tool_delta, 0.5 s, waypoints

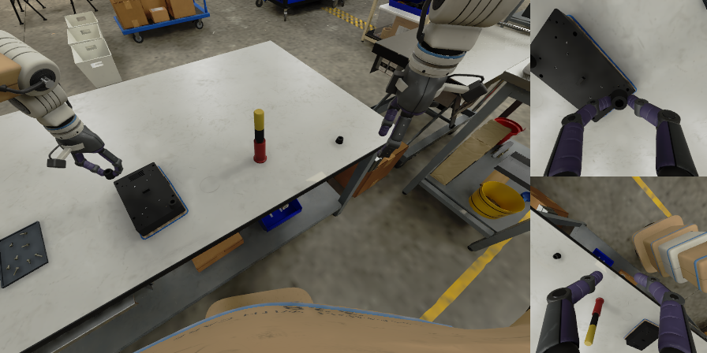R 239 308 313, 0 100 0, -34 0 -94, 46, tips 0 -32 146, 0 31 147. L -429 471 357, 0 100 -1, -100 0 2, 20, tips 0 19 146, 0 -17 146. Base. Head -8 54. Camera 586, 0 81 59, 100 0 0

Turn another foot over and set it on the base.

R500500500500500500500t500499500i500501500 L500500542499500500486t500492497i500513495
